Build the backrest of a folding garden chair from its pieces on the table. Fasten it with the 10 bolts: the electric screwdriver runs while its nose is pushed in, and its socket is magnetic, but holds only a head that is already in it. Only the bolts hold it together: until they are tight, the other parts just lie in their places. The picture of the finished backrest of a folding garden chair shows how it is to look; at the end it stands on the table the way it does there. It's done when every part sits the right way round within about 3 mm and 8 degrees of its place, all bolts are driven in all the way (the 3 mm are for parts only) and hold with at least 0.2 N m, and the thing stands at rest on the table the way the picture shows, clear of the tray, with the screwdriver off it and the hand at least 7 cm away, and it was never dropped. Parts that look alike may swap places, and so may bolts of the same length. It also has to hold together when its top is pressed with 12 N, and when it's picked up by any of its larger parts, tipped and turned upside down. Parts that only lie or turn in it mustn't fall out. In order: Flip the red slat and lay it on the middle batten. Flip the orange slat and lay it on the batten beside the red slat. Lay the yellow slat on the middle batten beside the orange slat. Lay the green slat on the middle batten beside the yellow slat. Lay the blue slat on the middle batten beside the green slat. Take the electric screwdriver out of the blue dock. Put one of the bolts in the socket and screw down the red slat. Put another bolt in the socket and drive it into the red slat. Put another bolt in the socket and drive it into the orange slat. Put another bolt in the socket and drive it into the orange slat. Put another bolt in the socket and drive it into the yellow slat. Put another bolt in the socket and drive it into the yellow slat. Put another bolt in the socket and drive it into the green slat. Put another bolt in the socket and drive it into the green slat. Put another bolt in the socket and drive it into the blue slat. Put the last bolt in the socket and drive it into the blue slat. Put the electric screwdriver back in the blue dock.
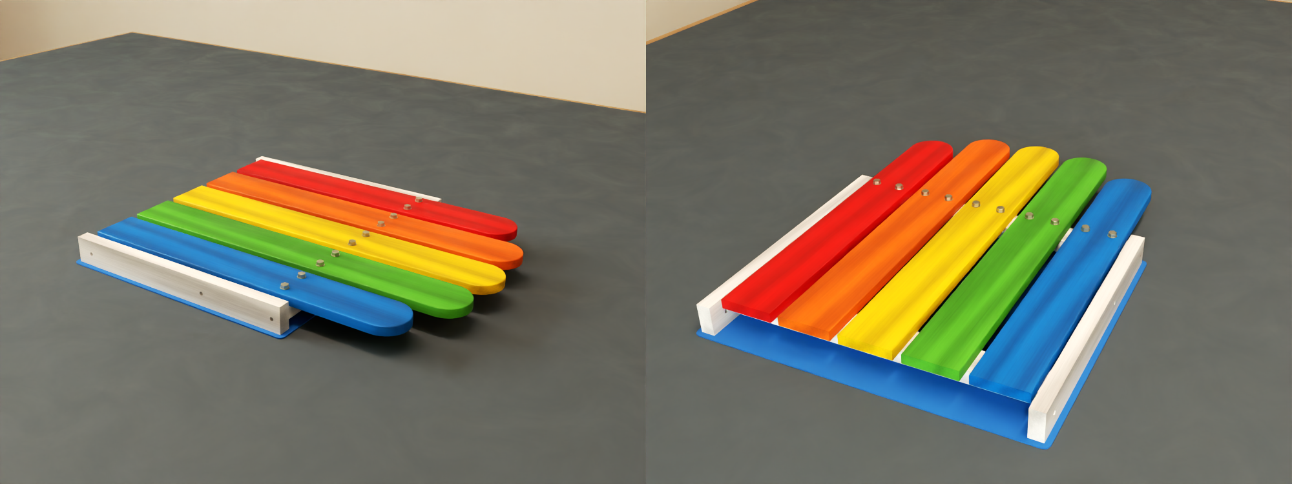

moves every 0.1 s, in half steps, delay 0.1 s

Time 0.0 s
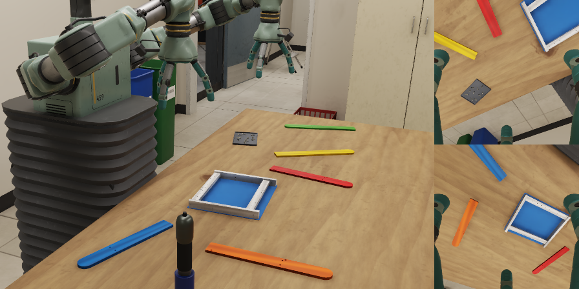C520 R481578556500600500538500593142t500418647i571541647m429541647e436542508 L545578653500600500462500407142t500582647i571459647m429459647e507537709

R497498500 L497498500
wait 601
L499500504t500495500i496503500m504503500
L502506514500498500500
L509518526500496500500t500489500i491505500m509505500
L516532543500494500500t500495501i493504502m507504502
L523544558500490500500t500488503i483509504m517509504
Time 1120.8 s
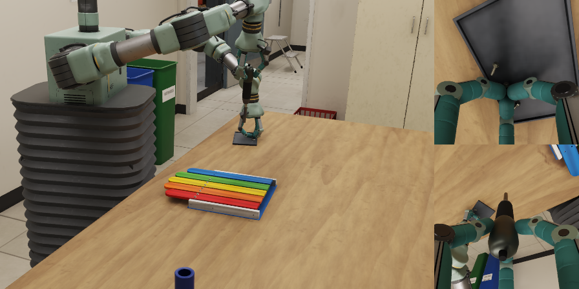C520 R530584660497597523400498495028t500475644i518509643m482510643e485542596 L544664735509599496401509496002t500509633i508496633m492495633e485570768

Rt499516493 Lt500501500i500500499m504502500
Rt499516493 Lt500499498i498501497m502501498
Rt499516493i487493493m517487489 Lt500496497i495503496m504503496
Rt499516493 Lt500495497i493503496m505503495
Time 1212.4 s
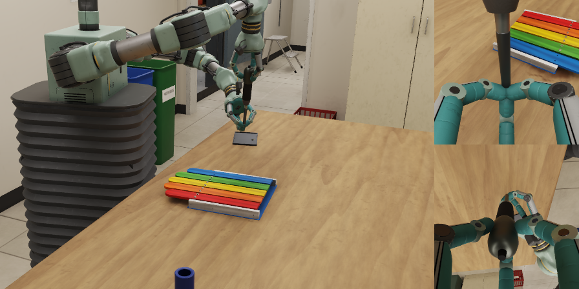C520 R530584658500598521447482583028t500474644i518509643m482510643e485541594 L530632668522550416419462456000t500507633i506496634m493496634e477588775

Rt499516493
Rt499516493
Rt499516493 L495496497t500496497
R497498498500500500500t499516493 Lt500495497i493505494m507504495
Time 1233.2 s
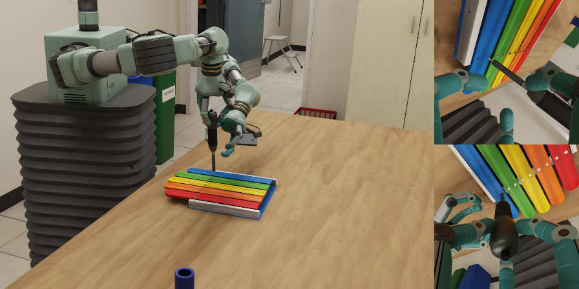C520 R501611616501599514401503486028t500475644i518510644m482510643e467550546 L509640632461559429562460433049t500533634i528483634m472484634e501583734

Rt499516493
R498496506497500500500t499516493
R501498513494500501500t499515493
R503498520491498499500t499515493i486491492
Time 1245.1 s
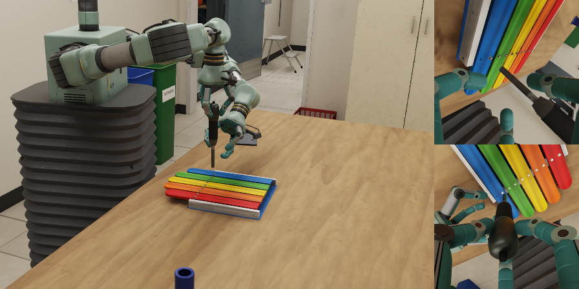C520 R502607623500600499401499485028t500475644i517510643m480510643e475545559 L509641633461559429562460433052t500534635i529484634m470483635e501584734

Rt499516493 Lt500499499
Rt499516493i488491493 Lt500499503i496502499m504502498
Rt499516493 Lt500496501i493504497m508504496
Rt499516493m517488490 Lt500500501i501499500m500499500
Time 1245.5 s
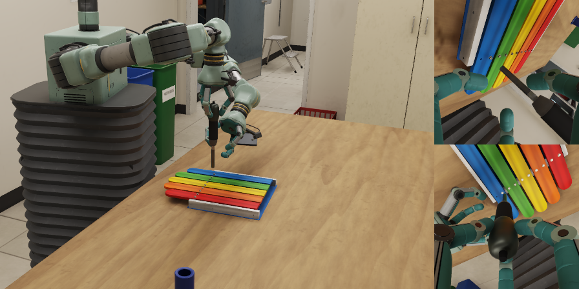C520 R502607623500600499401499485028t500475644i517509643m481510643e475545559 L509641633461559429562460433048t500534636i527485633m473484633e501584734

Rt499516493 Lt500500497i503498501m497498501
Rt499516493
Rt499516493
Rt499516493
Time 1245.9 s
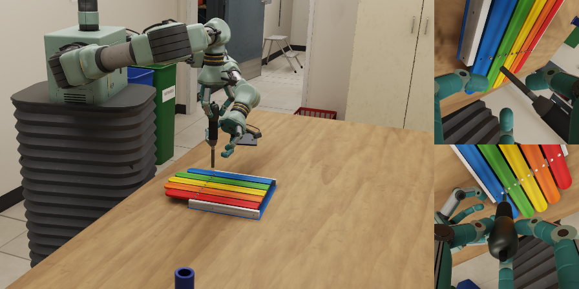C520 R502607623500600499401499485028t500475644i517509643m481510643e475545559 L509641633461559429562460433050t500533634i528484634m472483633e501584734

Rt499516493
Rt499516493i488492493
Rt499516493
Rt499516493
Rt499516493
Rt499516493
Rt499516493
Rt499516493
Rt499516493
Rt499516493m518489490
Rt499516493
Rt499516493
Rt499516493m517488490
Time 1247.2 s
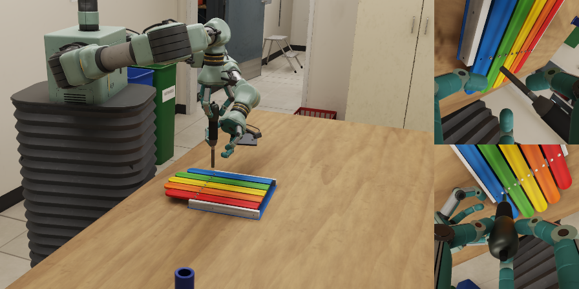C520 R502607623500600499401499485028t500475644i518509643m482510643e475545559 L509641633461559429562460433050t500533634i528484634m472483633e501584734

Rt499516493
Rt499516493
Rt499516493
Rt499516493
Rt499516493
Rt499516493
Rt499516493
Rt499516493
Rt499516493
Rt499516493m517487489
Rt499516493
Rt499516493
Rt499516493
Rt499516493i487493493
Rt499516493
Rt499516493
Rt499516493
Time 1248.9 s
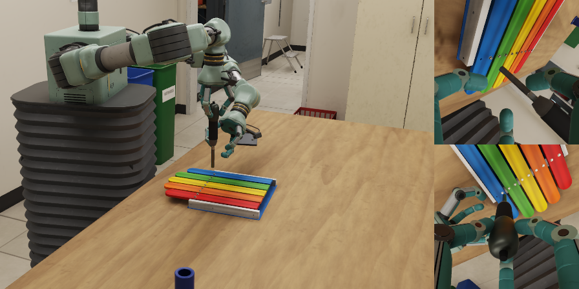C520 R502607623500600499401499485028t500475644i518509643m482510643e475545559 L509641633461559429562460433050t500533634i528484634m472483633e501584734

Rt499516493
Rt499516493
Rt499516493
Rt499516493
Rt499516493
Rt499516493
Rt499516493
Rt499516493
Rt499516493
Rt499516493
Rt499516493
Rt499516493
Rt499516493
Rt499516493
Rt499516493
Rt499516493
Rt499516493
Rt499516493m517487489
Rt499516493
Rt499516493
Rt499516493
Rt499516493
Rt499516493
Rt499516493
Rt499516493
Rt499516493
Rt499516493
Rt499516493
Rt499516493
Rt499516493
Rt499516493
Rt499516493
Rt499516493
Rt499516493
Rt499516493m517486489
Rt499516493
Rt499516493
Rt499516493m517487489
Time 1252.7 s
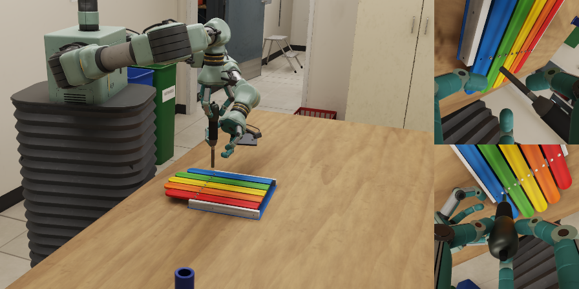C520 R502607623500600499401499485028t500475644i518509643m481510643e475545559 L509641633461559429562460433050t500533634i528484634m472483633e501584734

Rt499516493
Rt499516493
Rt499516493
Rt499516493
Rt499516493
Rt499516493
Rt499516493
Rt499516493
Rt499516493
Rt499516493
Rt499516493
Rt499516493
Rt499516493
Rt499516493
Rt499516493
Rt499516493
Rt499516493
Rt499516493
Rt499516493
Rt499516493
Rt499516493
Rt499516493
Rt499516493
Rt499516493
Rt499516493
Rt499516493
Rt499516493
Rt499516493
Rt499516493
Rt499516493
Rt499516493
Rt499516493
Rt499516494
Rt499516494
Rt499516493i488493493
Rt499516493
Rt499516493
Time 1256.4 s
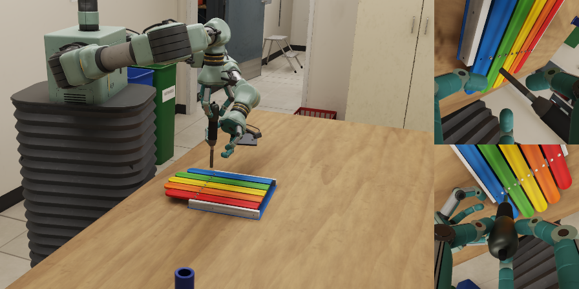C520 R502607623500600499401499485028t500474645i518509643m481510643e475545559 L509641633461559429562460433050t500533634i528484634m472483633e501584734

Rt499516493
Rt499516493
R500494503t499516493 L498496503
R507486510503502500500t499516493 L503494510
R517476522506502499500t499516493 L509490521503496502500t500499499i499501499m501501499
R527464534509504501500t499516492 L517484539509490509500t500496498i496502498m505503498
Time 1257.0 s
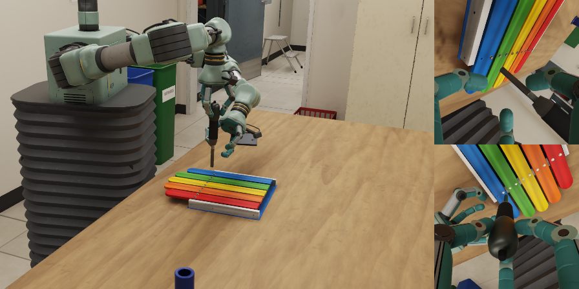C520 R504605625500600500401500486028t500474645i518509643m481510643e475545560 L510641634461559429563460433050t500533634i528484634m472483633e500584735

R535454544509504501500t499516492 L521482559517480517500t500493497i492505496m509505496
R543444557512506501500t499516492 L528480579529466525500t500490495i487508493m513508493e492448539
R549438569514506500500t499516493 L534480593539452535500t500492496i489506494m511506494
R554436575516506502500t499516493 L538478605549438542500t500501502i502499503m497499503
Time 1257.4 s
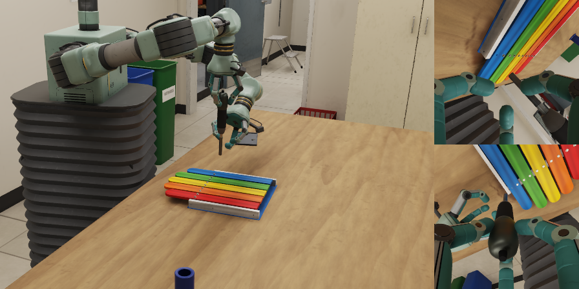C520 R511597634499600507401500489028t500475644i518509643m481510643e479541568 L515638647466564432579480442025t500523629i517491627m484490627e499575743

R559444576516506502500t499516493 L538486613554428548500t500502504i504497505m495497505
R560446577516508502500t499516493e523498585 L539486614556420549500t500500502i502499503m498499503
R560450575514508500500t499516493 L539486614554416548500t500495499i495503498m505503498e481422526
R553462567514506500500t499516493m518487489 L539492611552412544500t500491496i489506494m511506494e480436525
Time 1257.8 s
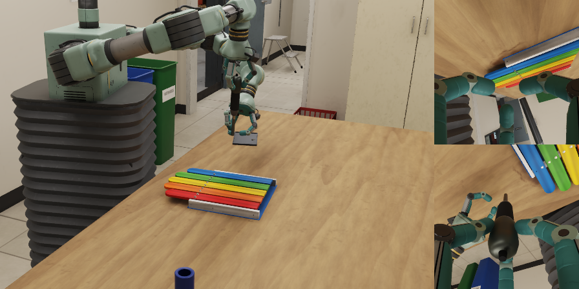C520 R522588649497599517400498493028t500475644i518509643m481510643e483539582 L523637668475577441597520485028t500523631i519489631m481489631e495562751

R542468555513504499500t499516493 L540492609550408540500t500492497m509505495e479452527
R531478539510504500500t499516493 L539496611547406538500t500493497i492505496m508505496e477482535
R519486526t499516493 L538502613544404534500t500496500i496502500m504502500e478496538
R509490511503502500500t499516493 L540506612541400532500t500496500i496502500m504502500e481506538
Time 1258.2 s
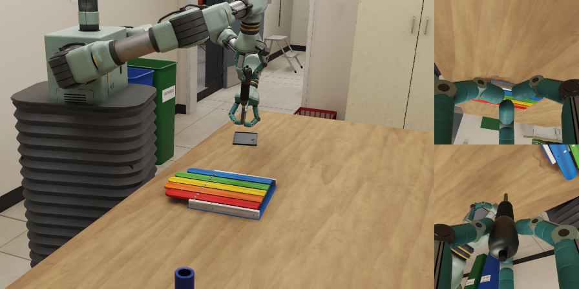C520 R529584657497597523400498495028t500475644i518509643m482510643e484539592 L531636688485587453580538546007t500514628i509495626m491495626e490556758

Rt499516493 L540514609539398528500t500498501i498501501m502501502e484510530
Rt499516493 L538520608534398524500t500503504i506497506m494497506e485516528
Rt499516493 L537524607532398520500t500503504i505497505m495497505e486520527
Rt499516493 L536524609528396515500t500500501i501500502m499499502
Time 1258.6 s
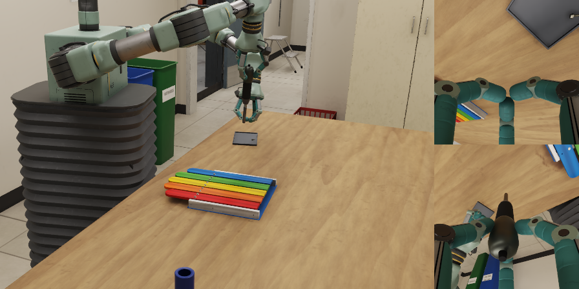C520 R530584658497597523400498496028t500475644i518509643m482510643e485539593 L539640709496595468529532590011t500515632i511493631m489494631e486557765

Rt499516493 L534530608526394511500t500496498i496503498m504502498e488524521
Rt499516493 L537532607523394506500t500499500i500500501m500500501
Rt499516493 L537532603520394502500e492530514
Rt499516493 L539530601517396500500t500502502i503498502
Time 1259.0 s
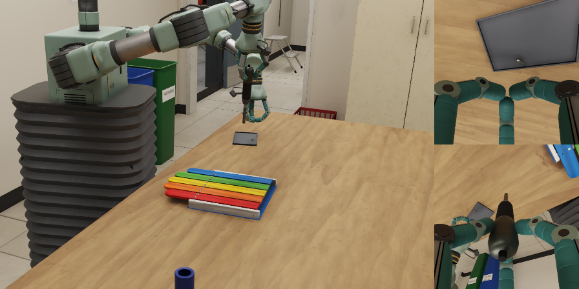C520 R530584658497597523400498496028t500475644i518509643m482510643e484540593 L546646729507598483466518592009t500513631i510494632m489494631e483561769

Rt499516493 L533532595515400496500e497534510
Rt499516493 L529532587512412494500
Rt499516493 L522526572507426493500
Rt499516493 L518520554505446493500
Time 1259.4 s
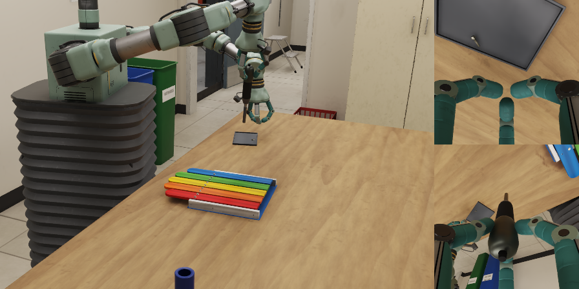C520 R530584658497597523400498496028t500475644i518509643m482510643e485539592 L552652745515599496422514561011t500514632i512493632m488493632e482566771

Rt499516493 L509512536503462495500
Rt499516493 L504502515
Rt499516493 L499498504
Rt499516493
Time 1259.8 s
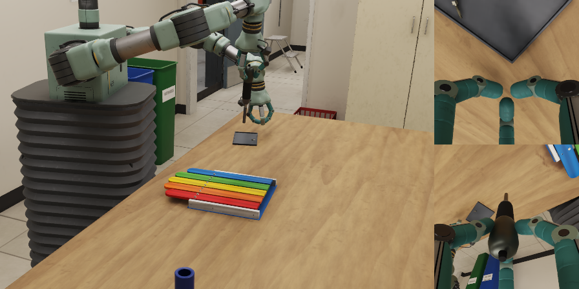C520 R530584658497597523400498496028t500475644i518509643m482510643e485539592 L554654750517599500413515547012t500514632i512493632m488493632e482567772

Rt499516493i489493494
Rt499516493
Rt499516493
Rt499516493
Rt499516493
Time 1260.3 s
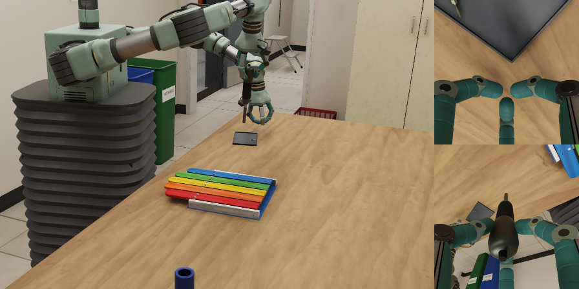C520 R530584658497597523400498496028t500475644i518509643m482510643e485539592 L554655750517599500413515547012t500514632i512493632m488493632e482567772

Rt499516493i488493494
Rt499516493 B500498500
Rt499516493 B497489500
Rt499516493 B493475500
Rt499516493 B489461500
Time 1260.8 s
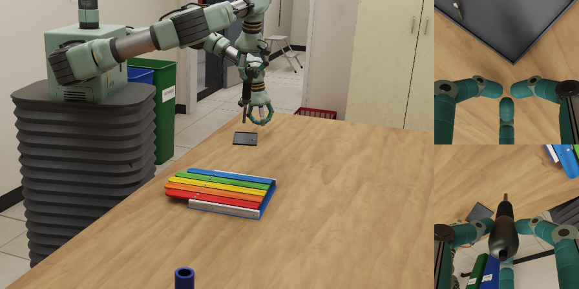C520 R530584657497597522400498496028t500475644i518509643m482510643e484539591 L553655749517599500413515547012t500514632i512493632m488493632e482567770

Rt499516493 B487454500
Rt499516493 B487456499
Rt499516493 B490468499
Rt499516493 B496485500
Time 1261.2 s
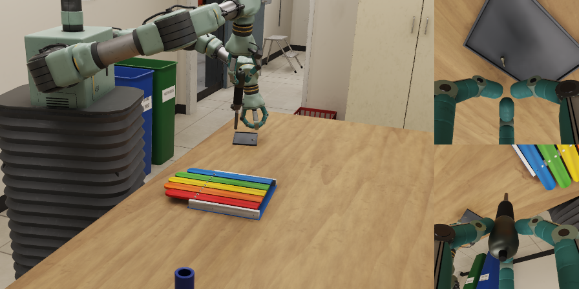C520 R520583634498597524400499496028t500475644i518509643m482510643e476539571 L545653727517598501413515548012t500514632i512493632m488493632e474567751

Rt499516493
Rt499516493
Rt499516493
Rt499516493
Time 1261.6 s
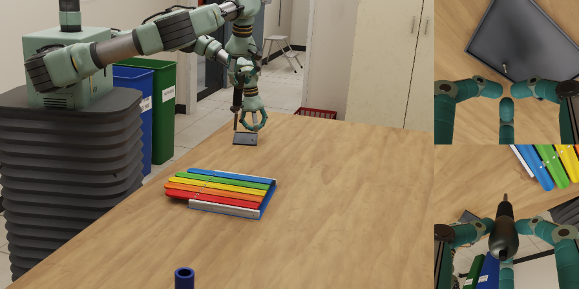C520 R522584639497597522400498496028t500475644i518509643m482510643e476539572 L546656730517599500413515547012t500514632i512493632m488493632e474567750

Rt499516493
Rt499516493
Rt499516493i488494494
Rt499516493
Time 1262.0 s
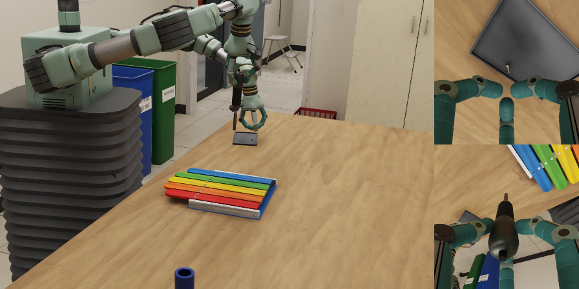C520 R521583636498597523400499496028t500475644i518509643m482510643e476539571 L545654728517599501413515548012t500514632i512493632m488493632e473567750

Rt499516493
Rt499516493
Rt499516493
Rt499516493
